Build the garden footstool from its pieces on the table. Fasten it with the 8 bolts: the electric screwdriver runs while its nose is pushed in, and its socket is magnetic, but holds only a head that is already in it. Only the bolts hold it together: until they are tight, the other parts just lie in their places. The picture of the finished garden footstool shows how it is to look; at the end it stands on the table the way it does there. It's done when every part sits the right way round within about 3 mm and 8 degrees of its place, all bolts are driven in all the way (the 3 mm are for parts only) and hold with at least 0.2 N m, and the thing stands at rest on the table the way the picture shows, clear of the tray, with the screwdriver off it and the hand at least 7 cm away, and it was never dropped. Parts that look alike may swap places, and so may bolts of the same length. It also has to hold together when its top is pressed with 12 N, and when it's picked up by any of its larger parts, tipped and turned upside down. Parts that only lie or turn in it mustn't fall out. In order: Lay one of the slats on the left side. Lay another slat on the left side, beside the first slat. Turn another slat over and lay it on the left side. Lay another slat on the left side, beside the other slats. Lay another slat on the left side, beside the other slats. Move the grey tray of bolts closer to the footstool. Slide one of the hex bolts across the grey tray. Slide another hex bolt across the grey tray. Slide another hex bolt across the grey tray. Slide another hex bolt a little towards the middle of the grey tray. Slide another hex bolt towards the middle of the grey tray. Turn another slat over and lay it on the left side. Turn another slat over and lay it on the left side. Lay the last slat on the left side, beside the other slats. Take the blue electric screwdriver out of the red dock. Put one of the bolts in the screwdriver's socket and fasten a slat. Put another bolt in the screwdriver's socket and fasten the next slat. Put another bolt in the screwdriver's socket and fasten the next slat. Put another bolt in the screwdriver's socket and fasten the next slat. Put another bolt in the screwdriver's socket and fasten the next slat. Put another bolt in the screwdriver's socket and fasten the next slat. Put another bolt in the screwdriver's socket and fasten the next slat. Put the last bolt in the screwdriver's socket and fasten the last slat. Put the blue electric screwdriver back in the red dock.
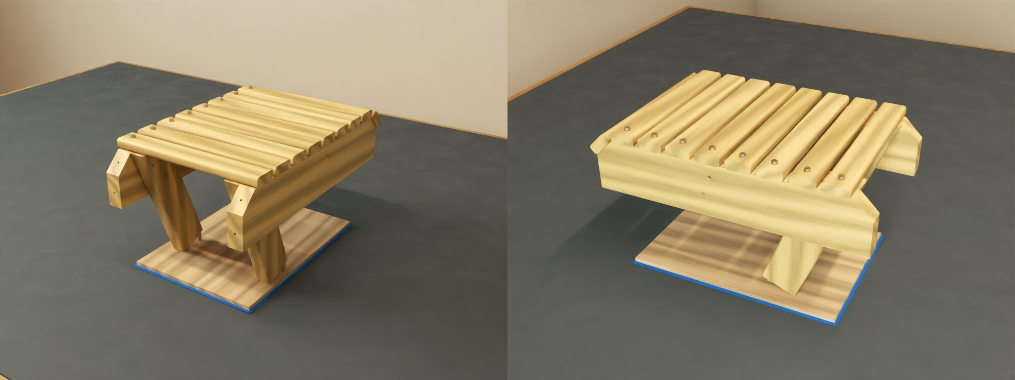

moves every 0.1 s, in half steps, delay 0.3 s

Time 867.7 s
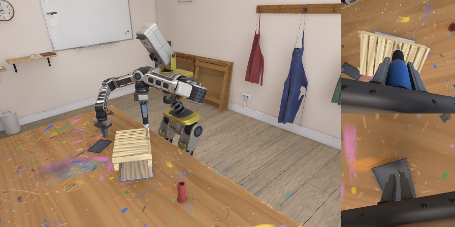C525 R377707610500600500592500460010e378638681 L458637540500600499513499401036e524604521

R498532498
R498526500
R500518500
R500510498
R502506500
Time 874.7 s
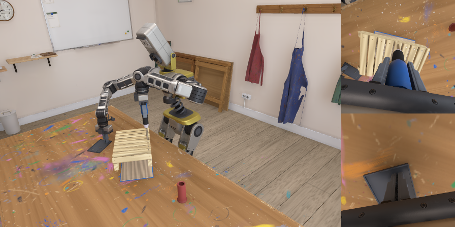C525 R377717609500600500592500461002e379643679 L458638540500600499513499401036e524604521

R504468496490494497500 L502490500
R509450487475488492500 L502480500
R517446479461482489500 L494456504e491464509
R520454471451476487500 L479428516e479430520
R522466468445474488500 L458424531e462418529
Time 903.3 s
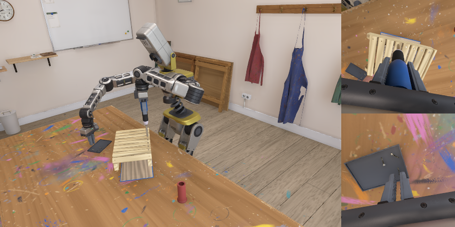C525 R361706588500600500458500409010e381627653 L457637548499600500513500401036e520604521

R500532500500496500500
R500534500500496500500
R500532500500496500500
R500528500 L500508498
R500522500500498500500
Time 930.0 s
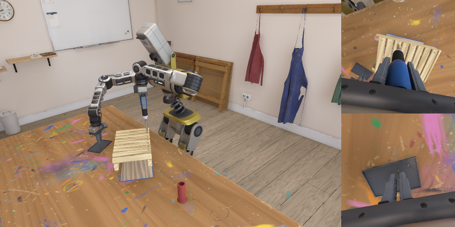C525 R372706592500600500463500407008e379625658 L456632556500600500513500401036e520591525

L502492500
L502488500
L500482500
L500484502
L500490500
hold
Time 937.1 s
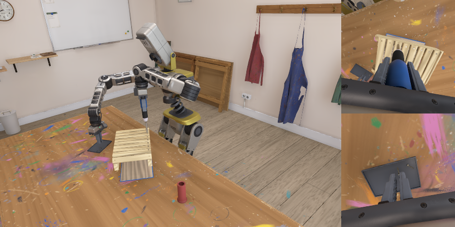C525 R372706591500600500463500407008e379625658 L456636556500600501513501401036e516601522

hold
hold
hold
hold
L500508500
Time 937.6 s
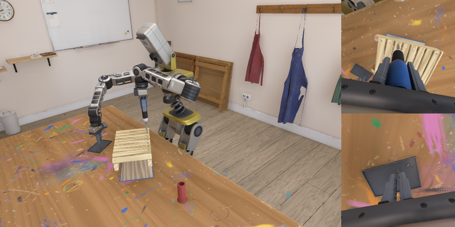C525 R372706592500600500463500407008e379625658 L456636556500600500513500401036e516601522

hold
hold
hold
L500508498
hold
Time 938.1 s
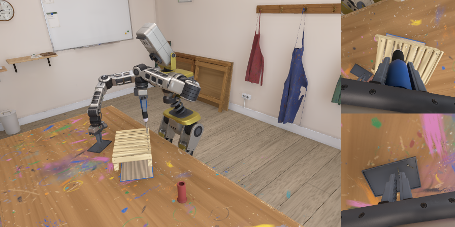C525 R372706592500600500463500407008e379625658 L456636556500600500513500401036e516601522

hold
hold
hold
hold
hold
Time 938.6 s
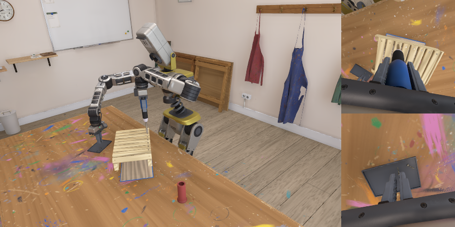C525 R372706592500600500463500407008e379625658 L456637556500600500513500401036e516601522

R500502500
R500508500
R500516500 L500508500
R500526498500498500500
R500532500
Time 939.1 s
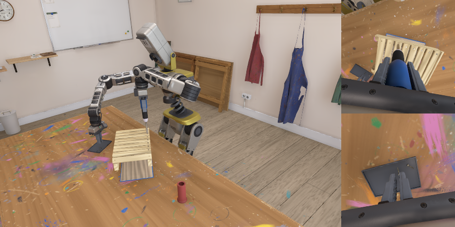C525 R372706592500600500463500407008e379625658 L456637556500600500513500401036e516601522

R502536502 L500506498
R502534500
R500528500
R500520500
R500512500 L500508500
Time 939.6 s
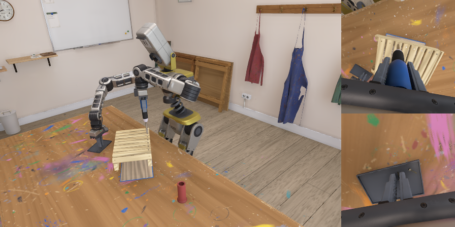C525 R373714592500600500463500407008e380629657 L456637556500600500513500401036e516601522

R500506500
hold
R500504500500498500497 L500506498
hold
R500504502500500500500 L500508498
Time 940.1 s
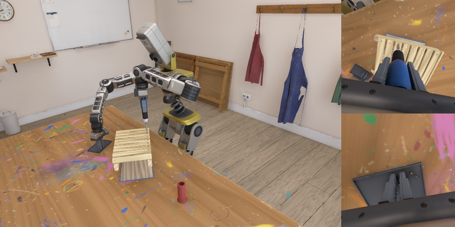C525 R373717592500600500463500407008e381631656 L456637556499600500513500401036e516601522

hold
hold
hold
hold
hold
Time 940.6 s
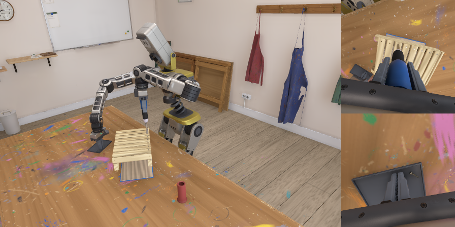C525 R373717592500600500464500407002e380631656 L456637556499600500513500401036e516602522

hold
hold
hold
L500508498
hold
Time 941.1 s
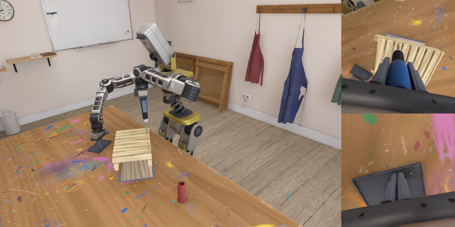C525 R373717592500600500464499407002e380631657 L456638556499600500513500401036e516602522

hold
hold
L500508498
hold
hold
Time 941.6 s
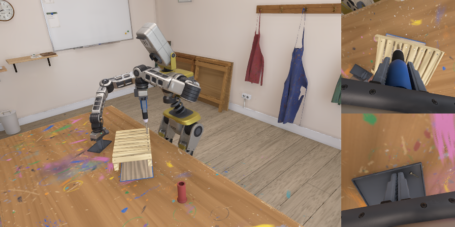C525 R373717592500600500464499407002e380631657 L456638556499600500513500401036e517602522

hold
hold
hold
hold
hold
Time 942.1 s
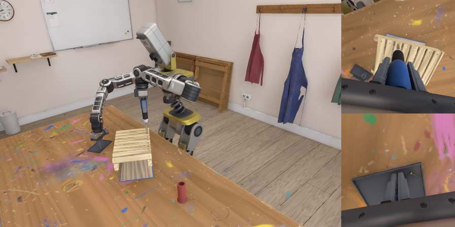C525 R373717592500600500464499407002e380631657 L456638556499600500513500401036e517602522

hold
hold
hold
hold
hold
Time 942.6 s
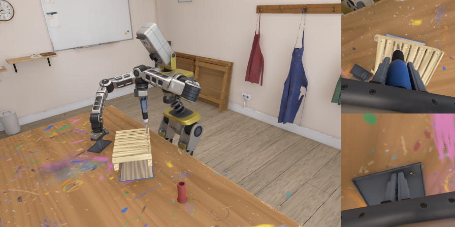C525 R373717592500600500464499407002e380631657 L456638556499600500513500401036e517602522

hold
hold
hold
hold
hold
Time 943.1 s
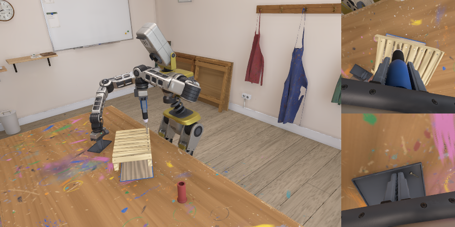C525 R373717592500600500464499407002e380631657 L456638556499600500513500401036e517602522

hold
hold
hold
hold
hold
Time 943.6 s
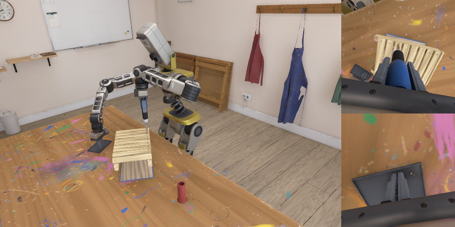C525 R373717592500600500464499407002e380631657 L456638556499600500513500401036e517602522

hold
hold
hold
hold
hold
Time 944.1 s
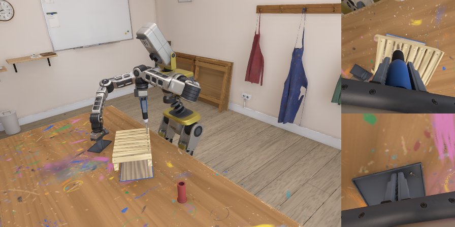C525 R373717592500600500464499407002e380631657 L456638556499600500513500401036e517602522

hold
hold
hold
hold
hold
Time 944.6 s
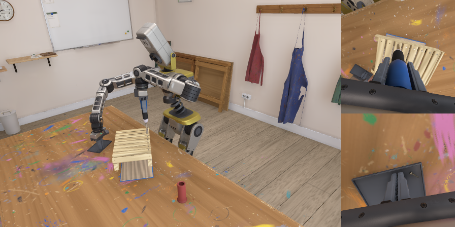C525 R373717592500600500464499407002e380631657 L456638556499600500513500401036e517602522

hold
hold
hold
hold
hold
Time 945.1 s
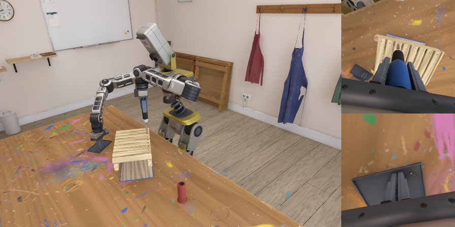C525 R373717592500600500464499407002e380631657 L456638556499600500513500401036e517602522

hold
hold
hold
hold
hold
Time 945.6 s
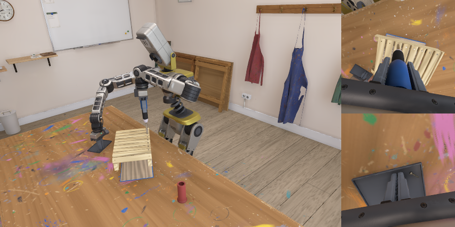C525 R373717592500600500464499407002e380631657 L456638556499600500513500401036e517602522

hold
hold
hold
R500496502 L500504498
R502482502500498500500 L500500498
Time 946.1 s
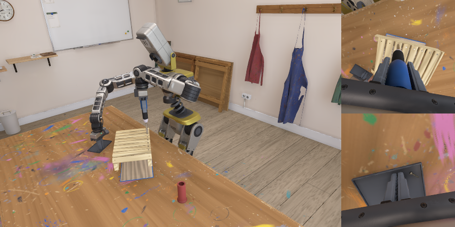C525 R373717592500600500464499407002e380631657 L456638556499600500513500401036e517602522

R506466498490484497500 L500490500
R512454493477464494500e485474545 L500478500
R516454493468448494500 L490452505e491464513
R520462495460440497500 L477424510e478438524
R520472495454438499500 L455424521e460428533
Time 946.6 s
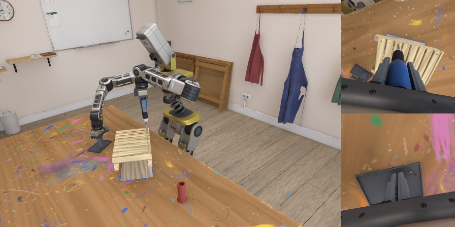C525 R374712591502600495472495404002e379629659 L456637556500600501513501401036e516601522

R520474493452438503500 L430438531
R522478494451438510500 L412462538
R522480494449440514500 L405480541
R522482494447444518500 L403494541e413480546
R520482493445448522500 L403504541
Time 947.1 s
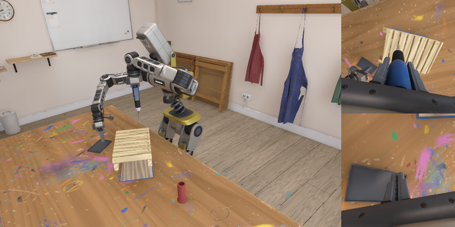C525 R379703590514591461525459412002e376629677 L444620561500600500513500401036e507588528

R520482493444450526500 L405512541
R520482495442454530500 L407520543
R520484495442458534500 L411532540
R522486494442462536500 L416542538
R522486492441468538500 L426556535
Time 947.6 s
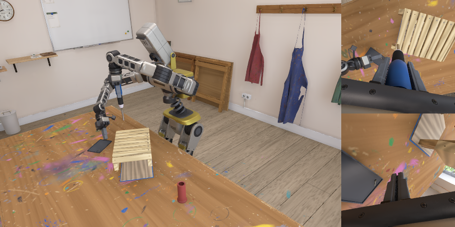C525 R384698588526567430568436464002e379638693 L419621572500600500513500401036e484584541

R522484492439472542500 L440566530
R522484492439476544500 L457570521
R521486490441480542500 L477564510
R521488488447486538500 L488550501
R519490489456494533500 L496534498
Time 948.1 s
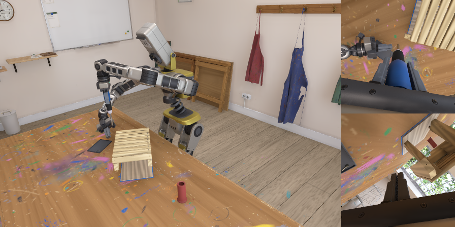C525 R390694586532534412590461518002e388655702 L399634582500600500513500401036e466590554

R515494487470498524500 L500518500
R513498483483498513500
R507498485492498505500
R504500494 L500498498
hold
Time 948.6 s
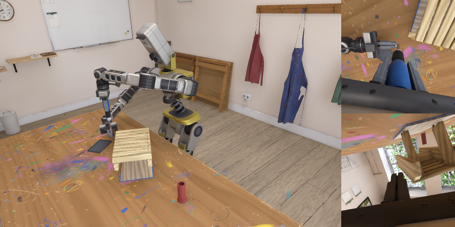C525 R395691583534507406594498534002e401672701 L397645583500600500513500401036e463596554

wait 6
R500500500500500502500
hold
hold
hold
hold
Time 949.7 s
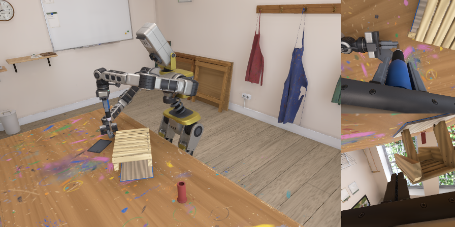C525 R395691582535506406594500535002e402674699 L397645582500600500513500401036e463596554

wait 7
L498500500
L494504500
L492512499
L494516498
L496514498
L498510500
L498508500
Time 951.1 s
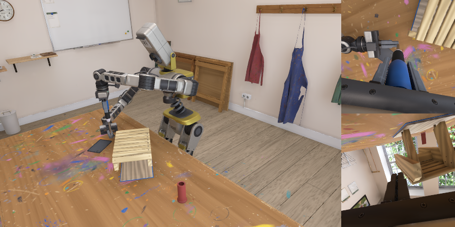C525 R395691582535506406594500535002e402674699 L396647582500600500513500401036e462597555

L500508500
L500508500
L500510500
L498514498
L498514498
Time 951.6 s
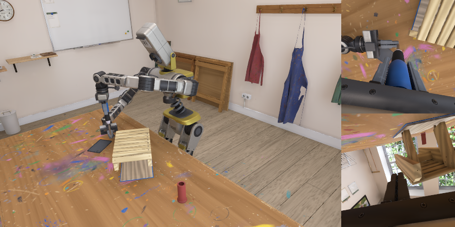C525 R395692582535507406594500535002e402674699 L395650582500600500513500401036e461598554

L500508498
L502506498
L504504500
L502504502
L500504504
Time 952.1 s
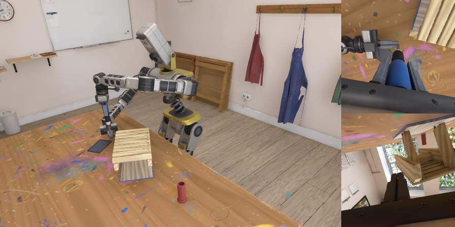C525 R395692582535507407594500535003e402674699 L395651582500600501513501401036e461599554

L498504504
L498504502
L498502500
R502496500 L500500500
L500498500
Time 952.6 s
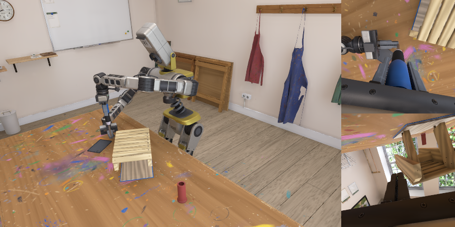C525 R395692582535507407594500535003e402674699 L395652582500600500513500401036e461599554

L500496500
L500496500
R500498500
hold
hold
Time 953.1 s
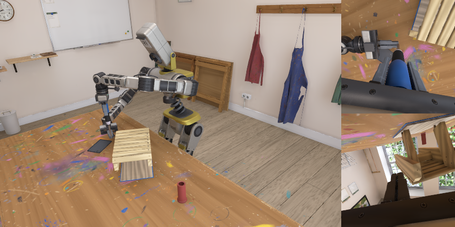C525 R395691582535507406594500535002e402674699 L395651582500600500513500401036e461599555

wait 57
R500500500500500500507
hold
hold
hold
hold
hold
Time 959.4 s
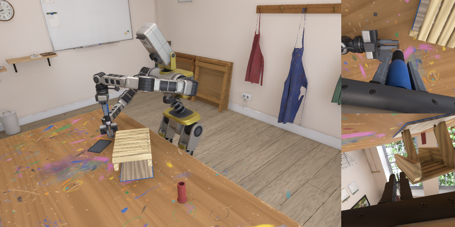C525 R395691582535507406594500535009e402674699 L395651582500600500513500401036e461599554

R500500504 L500492500
R495500512500500504500 L500480502
R487502519505498514500 L502460502
R477504520514496533500 L506432500
R473508514521492549500 L514412497
R470508508526488558500 L530402494
R470510502528484560500 L547404489
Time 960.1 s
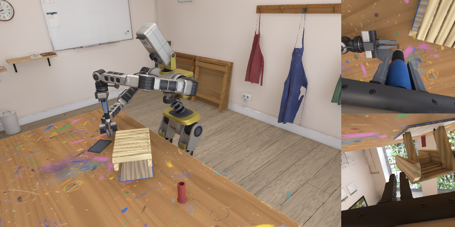C525 R393692584535512407593506536009e401672701 L395645582500600500513500401036e462597555

R470508498528480560500 L567414481
R470510498530476558500 L583430476e567458455
R470510498530472558500 L594448471
R472510496532468554500 L600462469e589466452
R472510496534464550500 L604478467
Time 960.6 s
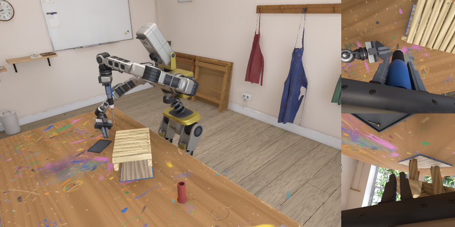C525 R385694586531551419574541554009e389657700 L407622579499600500513500401036e469586552

R472510496533460548500 L606490466e597490449
R472510496535458546500 L608504468
R474512496537456541500 L604516471
R474512496539454537500 L594532473
R474514496538454531500 L577546477
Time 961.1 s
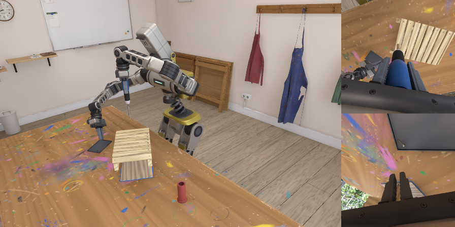C525 R377697585520583448528546584009e381648686 L434615571499600500513500401036e493579539

R474516496538454527500 L551552482
R476520498536458522500 L527548490
R482522497529466516500 L512536497
R486524499521476511500 L504522500
R492524501512486505500
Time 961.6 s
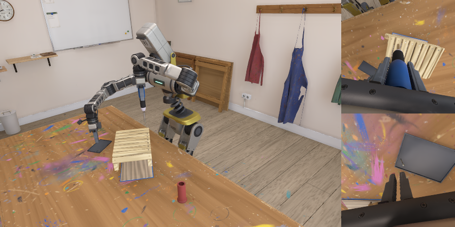C525 R370701584506599486478515596009e380640664 L454625565499600500513500401036e513586528

R496518500
hold
hold
hold
hold
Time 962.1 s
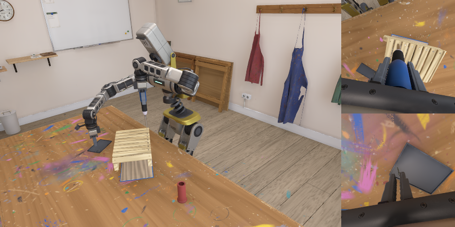C525 R368706583501600501463500593009e384640653 L455630564500600500513500401036e514589527

hold
hold
hold
hold
hold
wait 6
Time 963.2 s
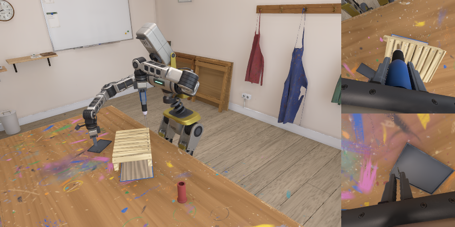C525 R368706583501600500463500593009e384640653 L455629564500600500513500401036e514589527

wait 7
L500500500
L500504502
L500508502e504498502
L500508500
L500506500
